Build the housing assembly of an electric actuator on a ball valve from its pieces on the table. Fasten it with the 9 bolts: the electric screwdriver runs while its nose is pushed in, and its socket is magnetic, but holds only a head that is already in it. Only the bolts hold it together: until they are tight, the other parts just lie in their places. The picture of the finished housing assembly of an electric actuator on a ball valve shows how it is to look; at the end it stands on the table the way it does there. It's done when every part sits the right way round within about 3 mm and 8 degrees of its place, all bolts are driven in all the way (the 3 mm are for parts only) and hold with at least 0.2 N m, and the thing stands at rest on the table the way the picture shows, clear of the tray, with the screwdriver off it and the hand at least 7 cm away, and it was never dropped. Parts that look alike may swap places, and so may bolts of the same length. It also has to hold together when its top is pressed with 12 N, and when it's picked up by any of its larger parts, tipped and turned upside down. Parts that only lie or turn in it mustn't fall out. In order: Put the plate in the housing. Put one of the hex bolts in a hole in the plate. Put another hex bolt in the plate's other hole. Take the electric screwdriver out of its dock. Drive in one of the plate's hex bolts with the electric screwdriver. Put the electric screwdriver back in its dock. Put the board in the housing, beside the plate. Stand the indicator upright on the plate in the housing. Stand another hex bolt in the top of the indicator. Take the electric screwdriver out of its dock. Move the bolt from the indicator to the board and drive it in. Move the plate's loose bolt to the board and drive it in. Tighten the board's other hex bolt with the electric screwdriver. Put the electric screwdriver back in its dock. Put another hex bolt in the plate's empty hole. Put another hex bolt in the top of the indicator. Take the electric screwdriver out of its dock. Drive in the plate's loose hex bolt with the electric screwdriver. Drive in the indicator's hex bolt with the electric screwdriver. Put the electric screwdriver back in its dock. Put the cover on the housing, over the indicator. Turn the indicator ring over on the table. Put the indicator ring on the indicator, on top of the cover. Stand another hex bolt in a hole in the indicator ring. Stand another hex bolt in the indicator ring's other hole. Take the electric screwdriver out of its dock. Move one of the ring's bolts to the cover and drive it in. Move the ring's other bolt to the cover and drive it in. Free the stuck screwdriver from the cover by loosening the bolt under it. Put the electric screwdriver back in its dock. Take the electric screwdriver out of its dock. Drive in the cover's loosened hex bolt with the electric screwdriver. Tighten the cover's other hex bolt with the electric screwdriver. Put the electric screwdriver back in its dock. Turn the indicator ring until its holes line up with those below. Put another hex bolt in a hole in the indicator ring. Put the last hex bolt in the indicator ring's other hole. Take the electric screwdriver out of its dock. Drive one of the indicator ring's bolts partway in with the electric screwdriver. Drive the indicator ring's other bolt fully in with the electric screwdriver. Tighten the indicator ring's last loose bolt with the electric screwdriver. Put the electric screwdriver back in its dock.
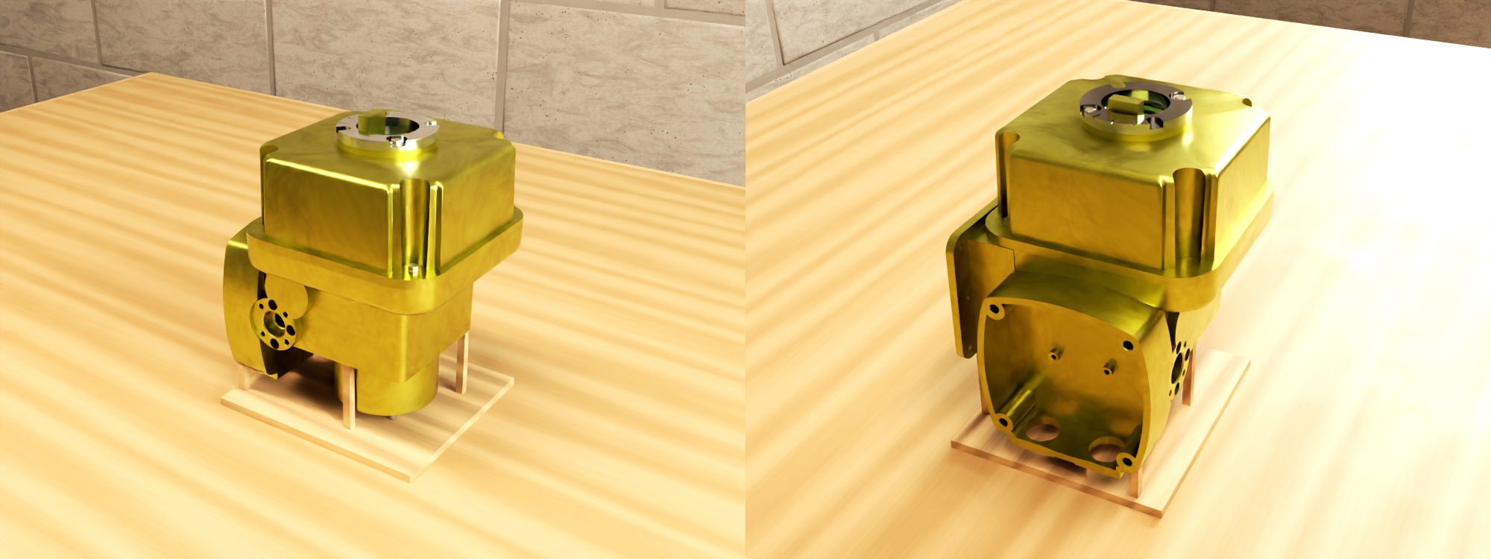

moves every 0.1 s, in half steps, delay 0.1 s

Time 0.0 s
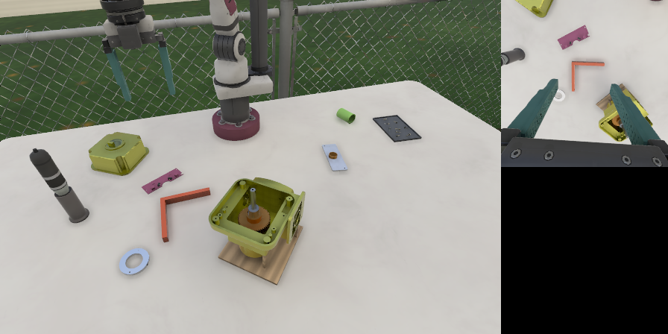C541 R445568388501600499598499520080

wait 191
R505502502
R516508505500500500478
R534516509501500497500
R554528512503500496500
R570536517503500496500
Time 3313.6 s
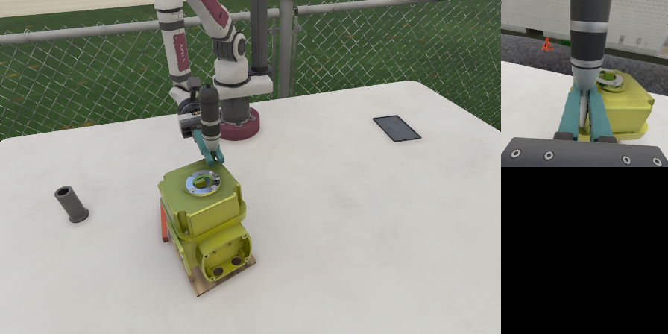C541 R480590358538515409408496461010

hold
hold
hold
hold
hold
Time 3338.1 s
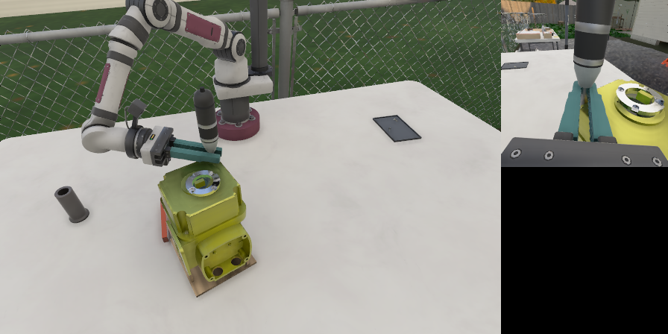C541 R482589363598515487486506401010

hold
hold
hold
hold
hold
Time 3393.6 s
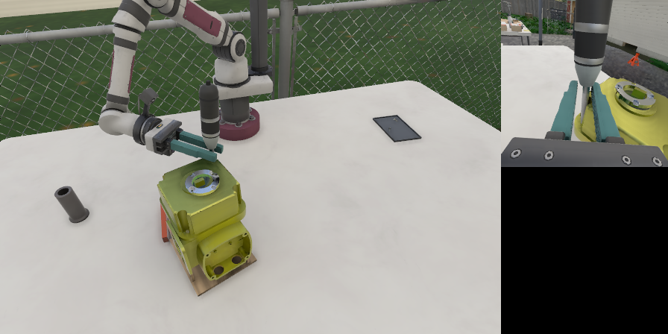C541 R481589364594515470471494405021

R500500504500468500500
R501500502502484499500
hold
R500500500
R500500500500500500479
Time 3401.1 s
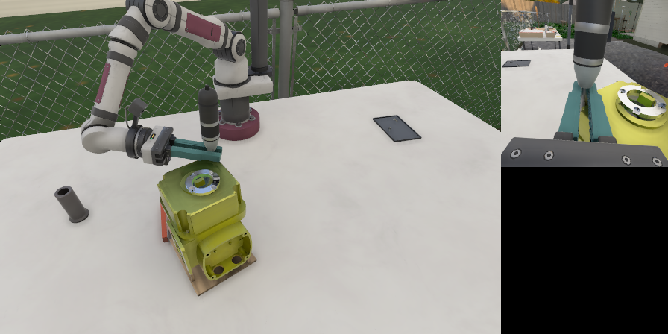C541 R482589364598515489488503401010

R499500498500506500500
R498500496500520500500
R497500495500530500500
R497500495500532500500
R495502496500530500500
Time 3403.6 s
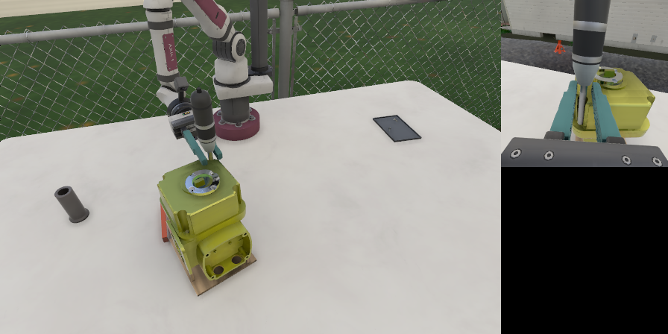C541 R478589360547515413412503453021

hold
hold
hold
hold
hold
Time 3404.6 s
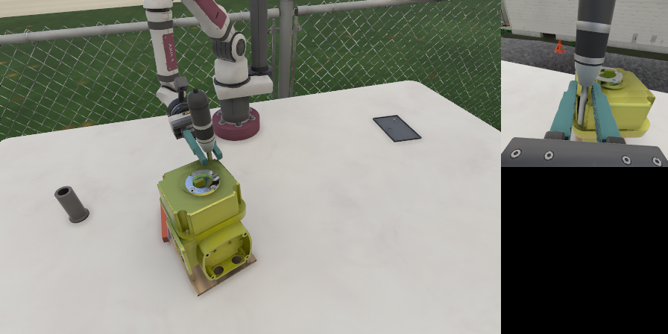C541 R478589360547515413412503453021

hold
hold
hold
hold
hold
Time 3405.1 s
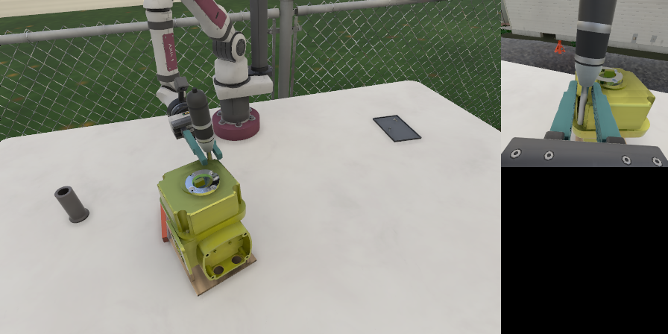C541 R478589360547515413412503453021

hold
hold
hold
hold
hold
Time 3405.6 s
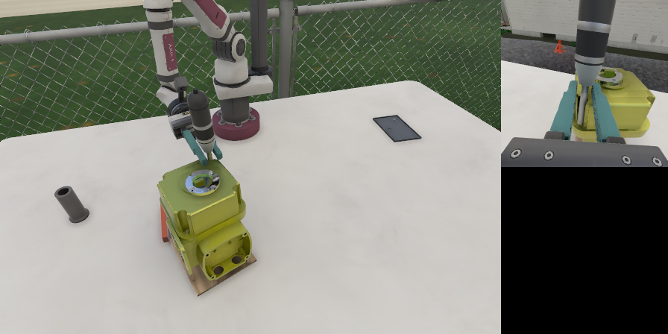C541 R478589360547515413412503453021

hold
hold
hold
hold
hold
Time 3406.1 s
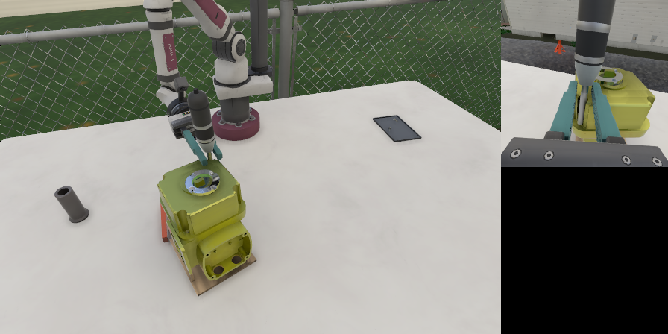C541 R478589360547515413412503453021

hold
hold
hold
hold
hold
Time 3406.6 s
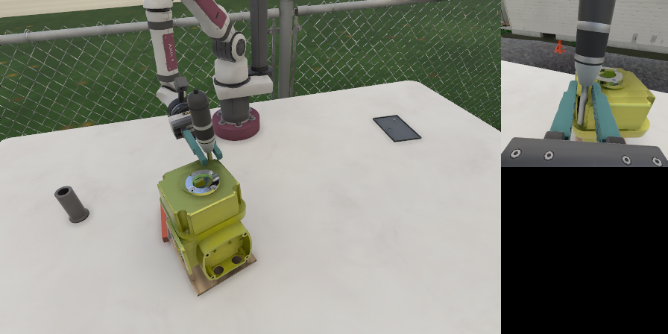C541 R478589360547515413412503453021

hold
hold
hold
hold
hold
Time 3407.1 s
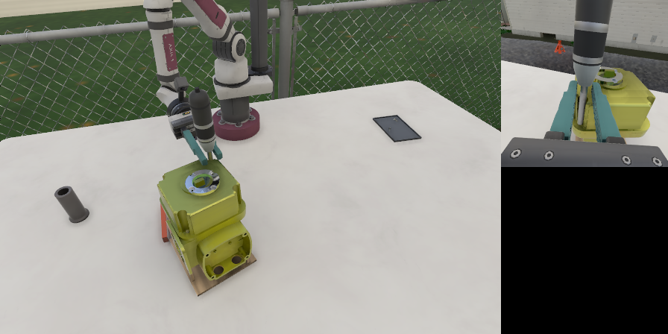C541 R478589360547515413412503453021

hold
hold
hold
hold
hold
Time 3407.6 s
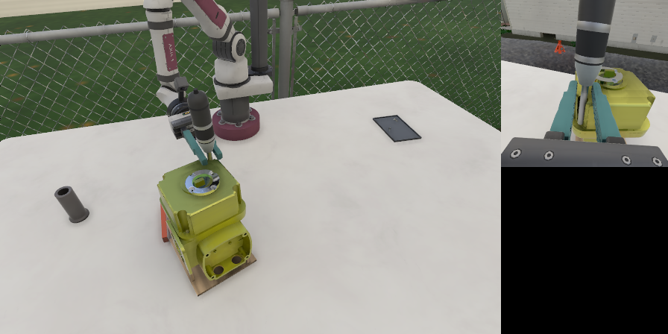C541 R478589360547515413412503453021

hold
hold
hold
hold
hold
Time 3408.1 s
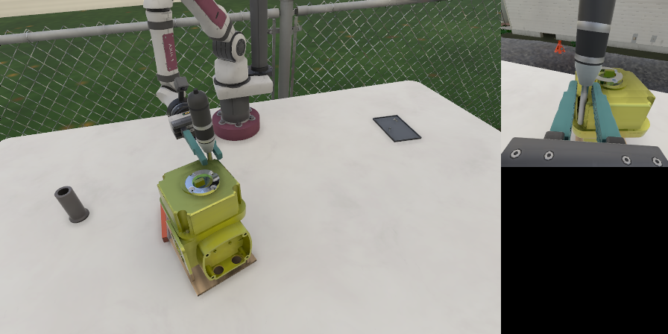C541 R478589360547515413412503453021

hold
hold
R502500499
R502500499500492500500
R504502498500484500500
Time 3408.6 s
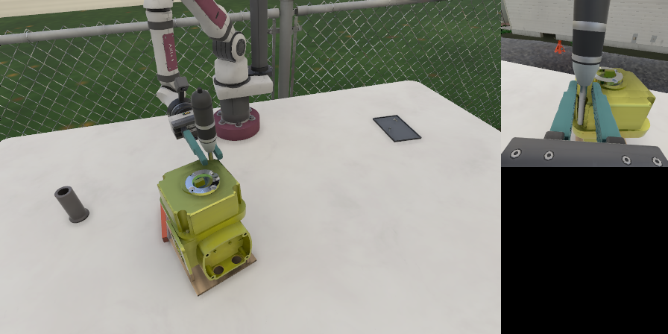C541 R478589360549515414413503451021

hold
hold
hold
R500500500502498499478
hold
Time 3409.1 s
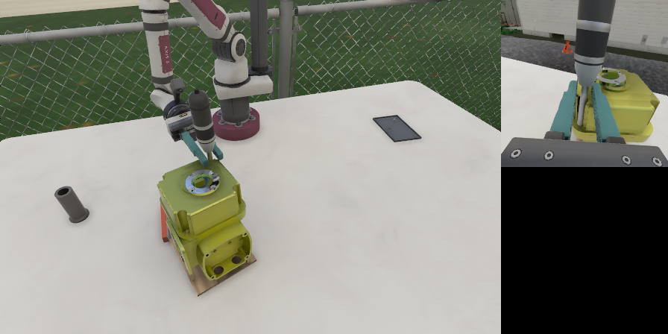C541 R479590360553515417416504447021

R500500500500500500500
hold
R500500500
hold
hold
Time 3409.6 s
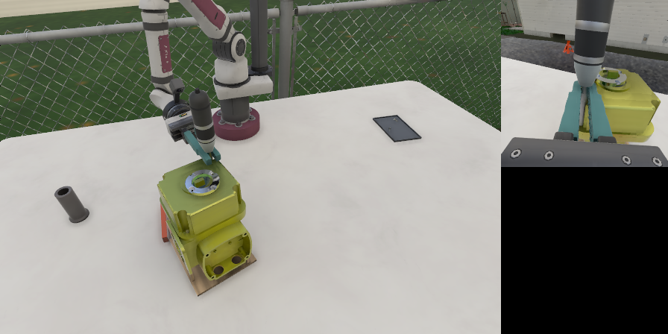C541 R479590360553515417416504447009

hold
hold
hold
hold
hold
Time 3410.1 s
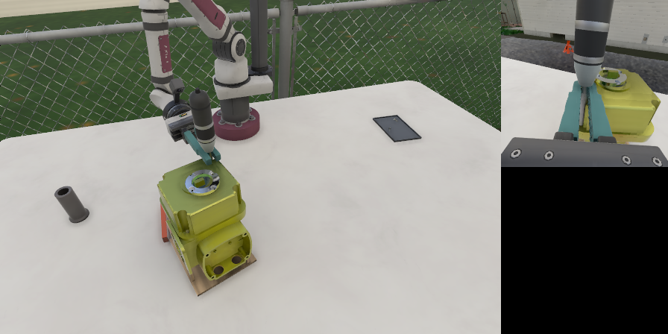C541 R479590360553515417416504447009

hold
hold
hold
hold
hold
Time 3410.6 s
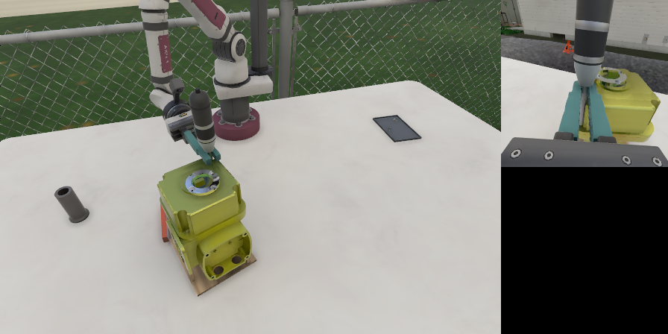C541 R479590360553515417416504446009

hold
hold
hold
R500500500498500501500
R500500500496500500500
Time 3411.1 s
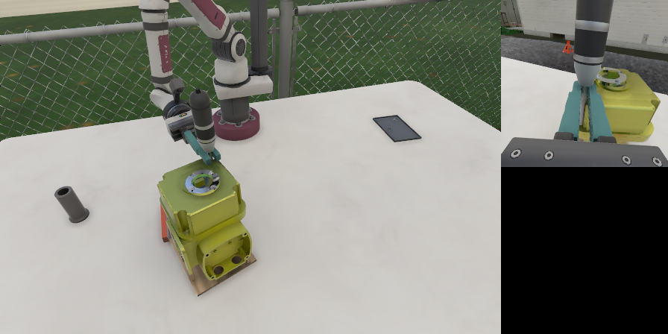C541 R479590360553515417416504446009

R501498502494500501500
R501498502492500502500
R501498502492500502500
R500500500496500500500
hold
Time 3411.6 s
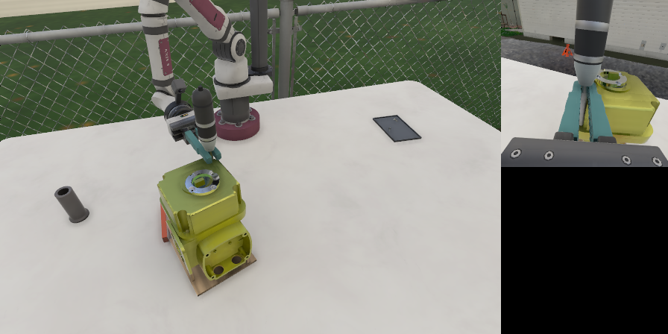C541 R479589360553512416416501446009

hold
hold
hold
hold
hold
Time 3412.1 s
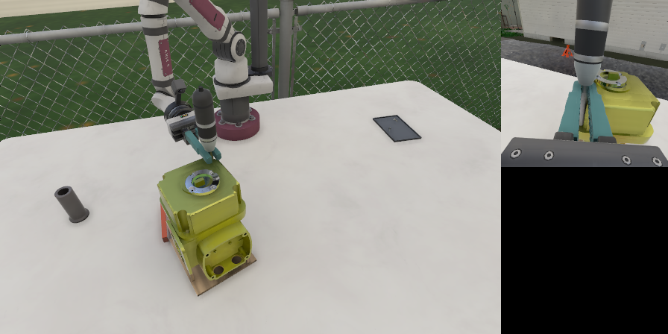C541 R479589360553511416416501446009

hold
hold
hold
hold
R500500500498500501500
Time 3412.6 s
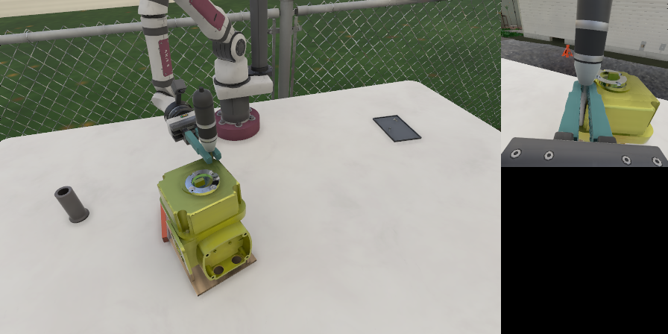C541 R479589360553511416416501446009

R499500503496500502500
R499500503494500501500
R499498503492500502500
R499500503492500502500
hold
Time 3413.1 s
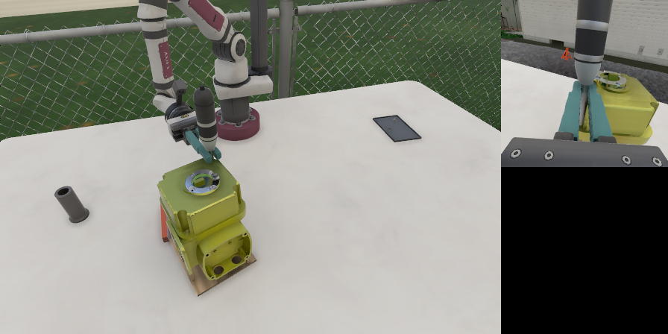C541 R479589361553508416415498447009

R501500502
hold
hold
hold
hold
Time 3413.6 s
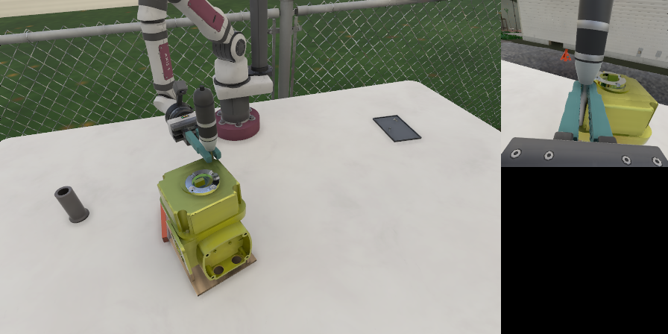C541 R479589361553507415415498447010

hold
hold
hold
hold
hold
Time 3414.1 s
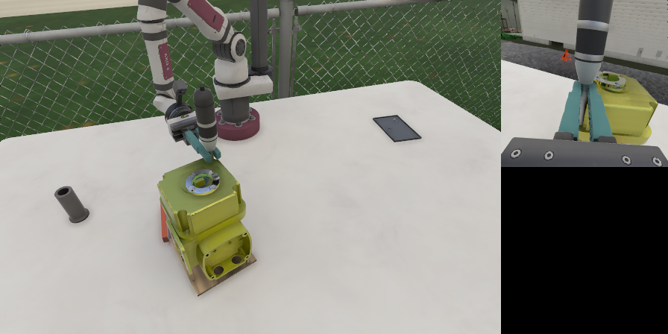C541 R479589361553507416415498447010

hold
R501500502496500502500
R501500502495500503500
R502500504492500502500
R502500504490498503500
